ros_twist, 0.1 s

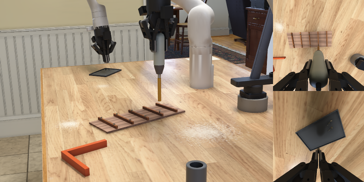R 397 -688 81, -8 21 -97, -93 -37 0, 2. L 327 -8 244, 0 0 -100, -94 -35 0, 36. Camera 678 1230 450, -21 -94 -27, -97 22 -3

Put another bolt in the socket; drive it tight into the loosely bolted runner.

right_twist: {linear: {x: 0.003, y: 0.075, z: -0.003}, angular: {x: -0.05, y: -0.02, z: 0.70}}
right_gripper: {position: 0.000}
left_twist: {linear: {x: 0.000, y: 0.001, z: 0.000}, angular: {x: 0.00, y: 0.00, z: 0.00}}
left_gripper: {position: 0.026}
